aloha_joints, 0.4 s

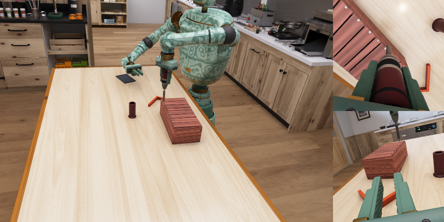R joints 39 42 -53 80 -46 68 -127, 479 -117 909, 9 100 0, 100 -9 0, 18. L joints 117 38 -116 79 -100 96 18, 565 267 1032, 0 -1 -100, 19 -98 1, 33. Torso joints 326. Base. Camera 1341 1231 1575, -55 -66 -51, -79 60 7
[2.043, 0.662, -2.027, 1.375, -1.753, 1.671, 0.308, 0.30, 0.676, 0.741, -0.932, 1.393, -0.811, 1.179, -2.213, 0.16, 0.326, 0.000, 0.000, 0.000]

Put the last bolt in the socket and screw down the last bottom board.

[2.023, 0.705, -2.073, 1.111, -1.746, 1.716, 0.093, 0.00, 0.675, 0.742, -0.932, 1.394, -0.811, 1.178, -2.212, 0.16, 0.326, 0.000, 0.000, 0.000]
